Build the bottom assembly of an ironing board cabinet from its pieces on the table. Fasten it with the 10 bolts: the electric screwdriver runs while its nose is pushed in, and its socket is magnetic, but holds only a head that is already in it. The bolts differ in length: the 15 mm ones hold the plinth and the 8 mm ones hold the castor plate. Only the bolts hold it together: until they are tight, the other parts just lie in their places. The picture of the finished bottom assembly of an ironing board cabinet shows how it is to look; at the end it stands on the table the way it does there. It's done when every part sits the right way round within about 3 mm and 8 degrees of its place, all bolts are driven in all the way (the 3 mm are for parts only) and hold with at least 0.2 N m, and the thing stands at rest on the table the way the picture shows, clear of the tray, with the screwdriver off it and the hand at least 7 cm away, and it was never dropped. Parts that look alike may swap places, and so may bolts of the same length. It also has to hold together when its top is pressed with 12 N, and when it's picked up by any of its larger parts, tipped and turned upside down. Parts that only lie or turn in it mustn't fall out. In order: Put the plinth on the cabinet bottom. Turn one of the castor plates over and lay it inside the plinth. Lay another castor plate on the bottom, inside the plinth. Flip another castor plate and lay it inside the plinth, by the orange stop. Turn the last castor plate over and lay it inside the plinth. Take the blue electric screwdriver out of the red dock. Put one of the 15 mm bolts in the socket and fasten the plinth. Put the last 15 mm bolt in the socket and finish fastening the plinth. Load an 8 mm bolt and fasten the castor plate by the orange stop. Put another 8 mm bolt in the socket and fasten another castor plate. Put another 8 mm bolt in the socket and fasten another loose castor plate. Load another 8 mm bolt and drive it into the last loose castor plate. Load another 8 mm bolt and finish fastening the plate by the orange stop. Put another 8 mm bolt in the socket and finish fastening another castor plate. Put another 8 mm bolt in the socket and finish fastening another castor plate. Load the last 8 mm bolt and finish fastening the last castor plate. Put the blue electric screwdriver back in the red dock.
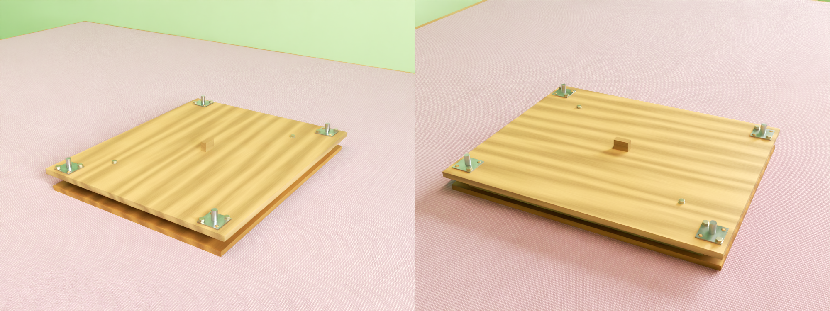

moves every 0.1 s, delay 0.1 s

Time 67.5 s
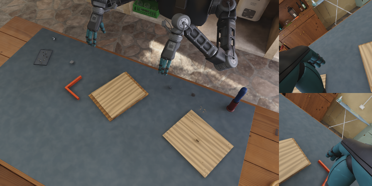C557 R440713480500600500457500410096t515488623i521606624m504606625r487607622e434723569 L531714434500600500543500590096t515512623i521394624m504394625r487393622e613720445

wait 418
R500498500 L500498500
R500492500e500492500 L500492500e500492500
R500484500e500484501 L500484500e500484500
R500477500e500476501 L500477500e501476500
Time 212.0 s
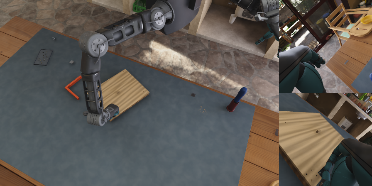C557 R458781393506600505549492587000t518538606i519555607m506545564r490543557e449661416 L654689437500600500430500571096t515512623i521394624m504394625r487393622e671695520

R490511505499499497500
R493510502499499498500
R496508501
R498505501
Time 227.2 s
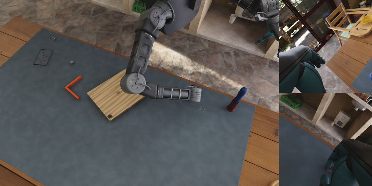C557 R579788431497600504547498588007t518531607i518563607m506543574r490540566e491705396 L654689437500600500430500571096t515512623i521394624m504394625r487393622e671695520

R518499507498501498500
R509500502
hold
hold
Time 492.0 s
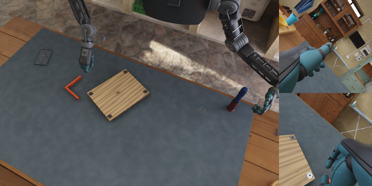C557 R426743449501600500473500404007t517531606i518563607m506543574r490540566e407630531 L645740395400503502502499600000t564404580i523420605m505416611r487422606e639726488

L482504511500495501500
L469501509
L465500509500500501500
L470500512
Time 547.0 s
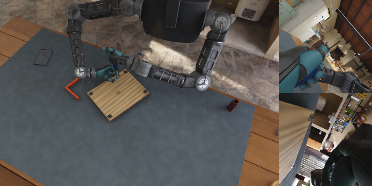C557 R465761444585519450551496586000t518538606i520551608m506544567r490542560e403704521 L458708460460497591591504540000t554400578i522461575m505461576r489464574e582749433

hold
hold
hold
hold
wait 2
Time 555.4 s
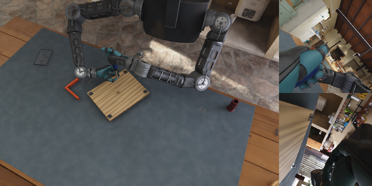C557 R465761444585519450551496586000t518538606i520551608m506544567r490542560e403704521 L457708460460497591591504540000t554400578i522461575m505461576r489464574e582749432

hold
L500500500
hold
hold
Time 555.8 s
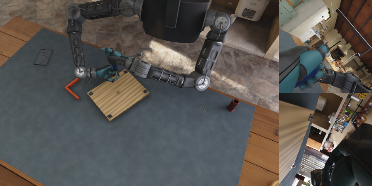C557 R465761444585519450551496586000t518538606i520551608m506544567r490542560e403704521 L457709459460497591591504540000t554400578i522461575m505461576r489464574e582749433

L500500500
hold
R500500500
L500500500
hold
L501500500
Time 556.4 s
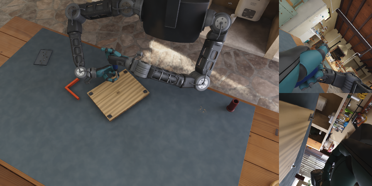C557 R466761444585519450551496586000t518538606i520551608m506544567r490542560e403704521 L457709460460497591591504540000t554400578i522461575m505461576r489464574e582749433

hold
L500500500
L499500501
hold
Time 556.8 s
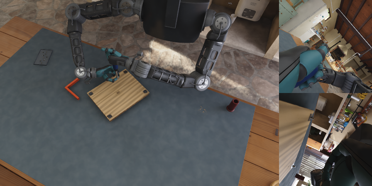C557 R466761444585519450551496586000t518538606i520551608m506544567r490542560e403704521 L458709460460497591591504540000t554400578i522461575m505461576r489464574e582749433

L499500500
hold
L499500499
hold
hold
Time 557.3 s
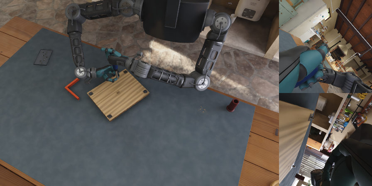C557 R466761444585519450551496586000t518538606i520551608m506544567r490542560e403704521 L457709460460497591591504540000t554400578i522461575m505461576r489464574e582749433

L500499499
Rt499502499
L501500499
L501500500
hold
L499500501
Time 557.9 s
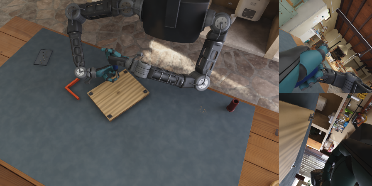C557 R466761444585519450551496586000t518538606i520551608m506544567r490542560e403704521 L458709459460497591591504541000t554400578i522461575m505461576r489464574e582749433

hold
hold
hold
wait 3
Le490515528
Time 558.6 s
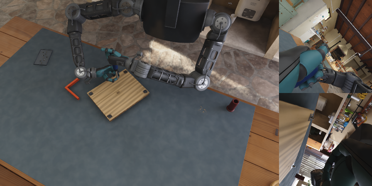C557 R466761444585519450551496586000t518538606i520551608m506544567r490542560e403704521 L457709460460497591591504540000t554400578i522461575m505461576r489464574e582749433

hold
hold
hold
hold
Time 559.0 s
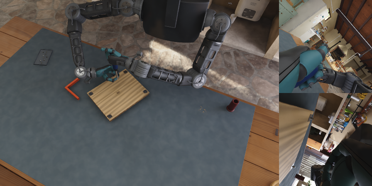C557 R465761445585519450551496586000t518538606i520551608m506544567r490542560e403703521 L457709460460497591591504541000t554400578i522461575m505461576r489464574e579753440

hold
L500498501e502497495
L500497500e503495491
L500495499e503494488
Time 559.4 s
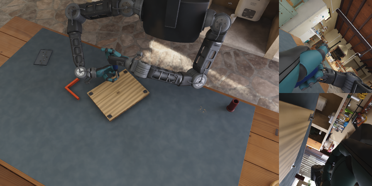C557 R465761445585519450551496586000t518538606i520551608m506544567r490542560e403703521 L457709460460497591591504541000t554400578i522461575m505461576r489464574e580753439

L500494499e503493488
Rt501502499 L500493500e503493488
L500493501e502492488
Ri500498498 L500494501e502492488
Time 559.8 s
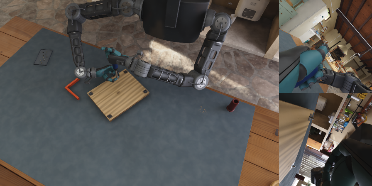C557 R465761445585519450551496586000t518538606i520551608m506544567r490542560e403703521 L457707460460497591591504541000t554400578i522461575m505461576r489464574e581750435

Rt500503499 L502494501e504493489
L506498503
L510500506
L511502507
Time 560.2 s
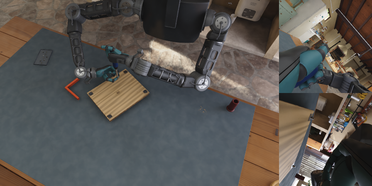C557 R465761444585519450551496586000t518538606i519551608m506544567r490542560e403704521 L459705460460497591591504540000t554400578i522461575m505461576r489464574e582748431

L509502506
hold
L501499501
hold
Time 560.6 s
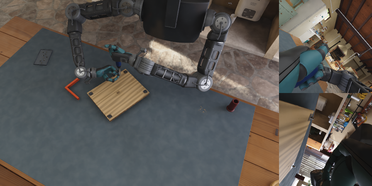C557 R466761445585519450551496586000t518539606i519551608m506544567r490542560e403703521 L462706463459497591591504541000t554400578i522461575m505461576r489464574e585749432

hold
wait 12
L499501500
L498503499
L497504499
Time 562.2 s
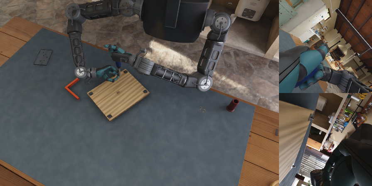C557 R466761444585519450551496586000t518539606i519551608m506544567r490542560e403704521 L462706463460497591591504541000t554400578i522461575m505461576r489464574e585749432

L497504499
hold
L499501500
hold
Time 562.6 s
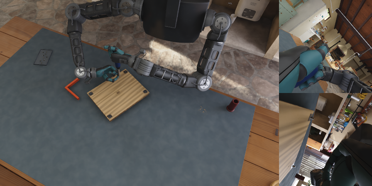C557 R466761444585519450551496586000t518539606i519551608m506544567r490542560e403704521 L461708462460497591591504540000t554400578i522461575m505461576r489464574e585750433

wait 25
Rt499502499
hold
hold
hold
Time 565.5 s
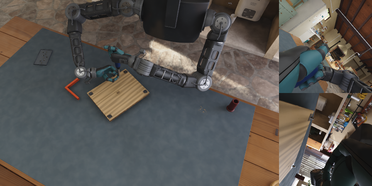C557 R466761444585519450551496586000t517539606i519551608m506544567r490542560e403704521 L461708462460497591591504540000t554400578i522461575m505461576r489464574e585750433

hold
Rt500502499
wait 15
Rt501502499
hold
hold
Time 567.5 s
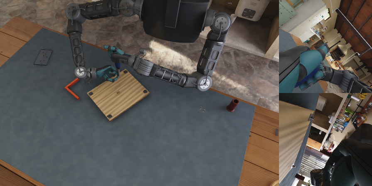C557 R466761444585519450551496586000t517539606i519551608m506544567r490542560e403704521 L461708462460497591591504540000t554400578i522461575m505461576r489464574e585750433

hold
hold
hold
R499501500
R492503503498499503500
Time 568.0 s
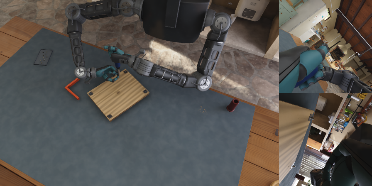C557 R465761444585519450551496586000t518538606i519551608m506544567r490542560e403704521 L461708462460497591591504540000t554400578i522461575m505461576r489464574e585750433

R483506507495498507500
R470509513492496512500
R461512517490494515500t500502499
R455513519489493518500
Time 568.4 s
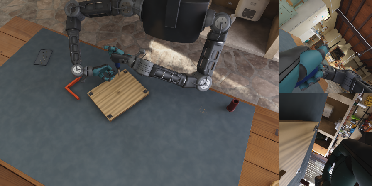C557 R457764448584525452547509588000t518538606i519551608m506544567r490542560e403700523 L461708462460497591591504541000t554400578i522461575m505461576r489464574e585750433

R453514518489493518500
R452513518489493518500
R453512518490492518500
R454511519490491519500
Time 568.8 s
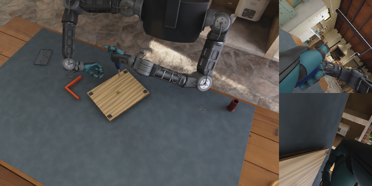C557 R437770456581539455533534588000t518538606i519551608m506544567r490542560e403692528 L461708462460497591591504541000t554400578i522461575m505461576r489464574e585750433

R454511519491490518500
R454510520492490518500
R453509519492490518500
R452509520493489518500
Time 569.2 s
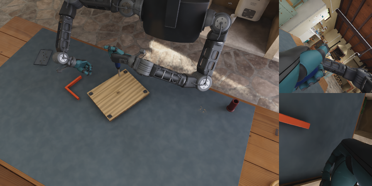C557 R418775465575553460510551586000t518539606i519551608m506544567r490542560e403685532 L461708462460497591591504541000t554400578i522461575m505461576r489464574e585750433

R452509520494488518500e503491509
R453509520495488518500 Le500498498
R453508519495487517500
R454508520496486517500
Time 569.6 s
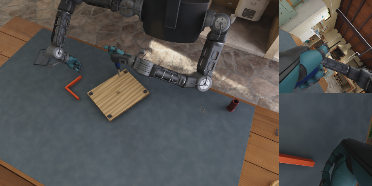C557 R398779473566568467482557580000t518539606i519551608m506544567r490542560e405680536 L461708462460497591591504540000t554400578i522461575m505461576r489464574e585750432

R455509521497486517500
R455507521497486518500e503494507
R454506521497486518500
R453506521498485517500
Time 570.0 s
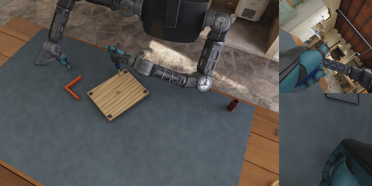C557 R378784482554581475452553570000t518539606i519551608m506544567r490542560e405677538 L461708462460497591591504541000t554400578i522461575m505461576r489464574e585750432

R453506522499485517500
R454505522500484517500
R454502522500484517500
R454502522501483517500
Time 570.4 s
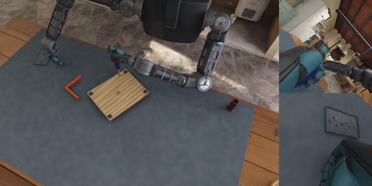C557 R358786492538591485427539556000t518539606i519551608m506544567r490542560e406675539 L461708462460497591591504541000t554400578i522461575m505461576r489464574e585750432

R455503522501483517500
R456503522502483516500
R456503522502483516500
R456503522502483515500
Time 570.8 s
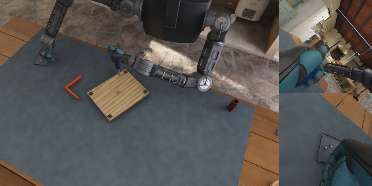C557 R338787502518598494409519536000t518539606i519551608m506544567r490542560e406674539 L461708462460497591591504541000t554400578i522461575m505461576r489464574e585750432

R457503521502483514500
R465503518502486512500
R474505514502489509500
R485508508501493506500
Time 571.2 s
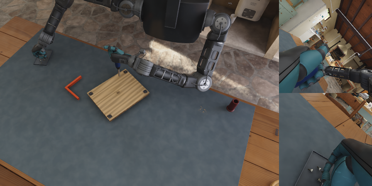C557 R322788510501600500401501515000t518539606i519551607m506544567r490542560e405677538 L461708462460497591591504541000t554400578i522461575m505461576r489464574e585750432

R492509504
R497510500
R498509500500500501500
hold
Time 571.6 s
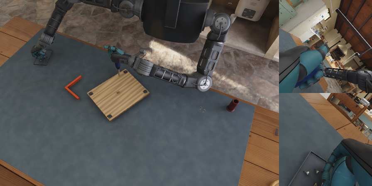C557 R319792512497600500401497510000t518539606i519551607m506544567r490542560e405681536 L461708462460497591591504541000t554400578i522461575m505461576r489464574e585750432

R500502500
hold
hold
hold
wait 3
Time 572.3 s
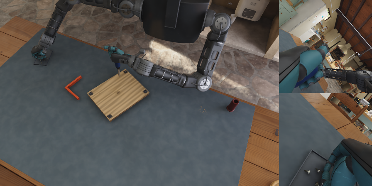C557 R319793512497600500401497510000t518539606i519551607m506544567r490542560e404682536 L461708462460497591591504540000t554400578i522461575m505461576r489464574e585750432

R499501500
hold
hold
hold
hold
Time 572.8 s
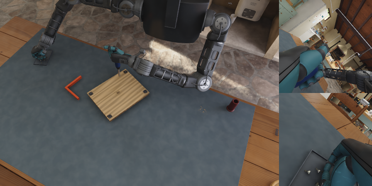C557 R318793512497600500401497510000t518539606i519551607m506544567r490542560e404683536 L461708462460497591591504540000t554400578i522461575m505461576r489464574e585750432

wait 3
R500501499
Ri500498499
Rt500501500i500499500
R500500500t500499500i500501500
Rt500497500i500503500
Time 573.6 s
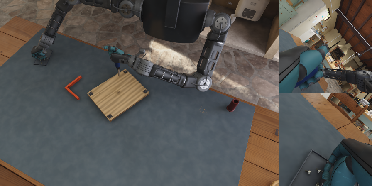C557 R318794512497600500401497510000t518539606i519551608m506544567r490542560e404683536 L461708462460497591591504540000t554400578i522461575m505461576r489464574e585750432

hold
R500500500t500499500i499505500m500500502r500499502
Rt500498500i499506500m500499503r500499504
Ri499505500m500499504r500499505
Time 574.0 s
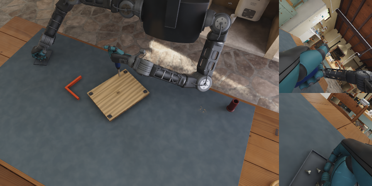C557 R318794512497600500401497510000t517536606i519555607m506544568r490541560e404683536 L461708462460497591591504540000t554400578i522461575m505461576r489464574e585750432

Rm500499503
Rm500500502r500500502
Rm500500502r500500501
R500498500
R500495500m500501502r500500501
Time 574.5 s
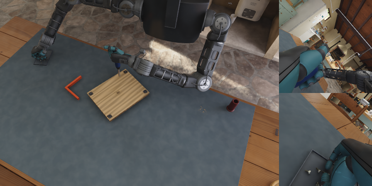C557 R318794512497600500401497510002t517534606i518560608m506543572r490540565e404683536 L461708462460497591591504540000t554400578i522461575m505461576r489464574e585750432

R500492502
R500491505
R500491507
R501491507
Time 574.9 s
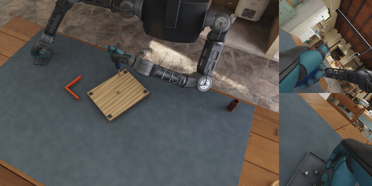C557 R318791513497600500401497510002t517534606i518560608m507544574r490540566e405680537 L461708462460497591591504540000t554400578i522461575m505461576r489464574e585750432

R501494505
hold
hold
hold
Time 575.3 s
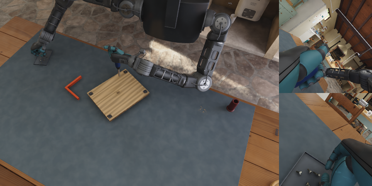C557 R319788515497600500401497510002t517534606i518560608m507544574r490540566e405678537 L461708462460497591591504540000t554400578i522461575m505461576r489464574e585750432

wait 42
R500496500
R499490500
R499484500
R500481499
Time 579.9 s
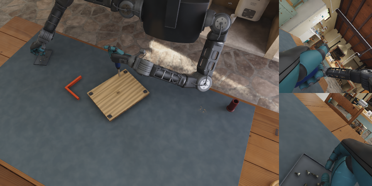C557 R319786515497600500401497510002t517534606i518560608m507544574r490540566e405676538 L461708462460497591591504540000t554400578i522461575m505461576r489464574e585750432

R500481499
R500487500
R500492501
R500497500
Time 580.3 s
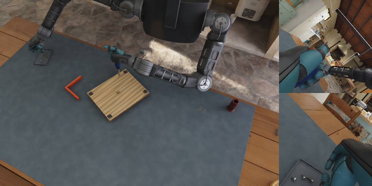C557 R319779515497600500401497510002t517534606i518560608m507544574r490540566e407671539 L461708462460497591591504540000t554400578i522461575m505461576r489464574e585750432

hold
hold
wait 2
B500500495
B500500481
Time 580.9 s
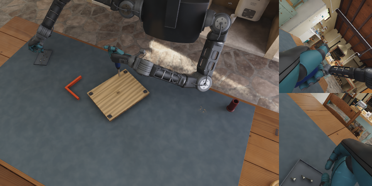C557 R319779515497600500401497510002t517534606i518560608m507544574r490540566e407670539 L461708462460497591591504540000t554400578i522461575m505461576r489464574e585750432

B500500462
B501500449
B501500447
B500500455
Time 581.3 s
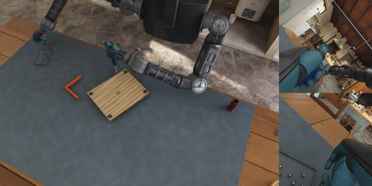C557 R321779540497600501402497521002t517534606i518560608m507544574r490540566e410670552 L456708472470497595595504530000t554400578i522461575m505461576r489464574e578750429

B500500473
hold
hold
hold
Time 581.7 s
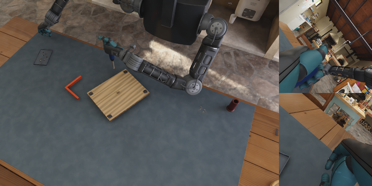C557 R324779555497600501404497528002t517534606i518560608m507544574r490540566e415670563 L454708478477497597597504523000t554400578i522461575m505461576r489464574e571750426

hold
hold
hold
hold
